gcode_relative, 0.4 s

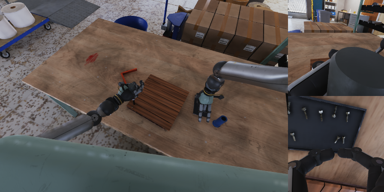R 529 -290 31, -12 -1 -99, -99 -12 12, 4, tips 0 -12 129, 23 102 129, 0 10 130, -23 101 131. L 552 82 196, 77 -64 3, -64 -76 5, 0, tips 0 -3 137, 23 31 54, 0 16 79, -23 34 49. Base. Camera 121 9 769, 51 7 -86, 14 -99 0

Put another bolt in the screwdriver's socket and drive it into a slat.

T1 G91 G1 X0.0 Y0.0 Z0.0 A0.0 B0.0 C0.0 S4.6
T2 G91 G1 X1.0 Y-1.0 Z-0.8 A-0.1 B-0.2 C0.0 S0.0
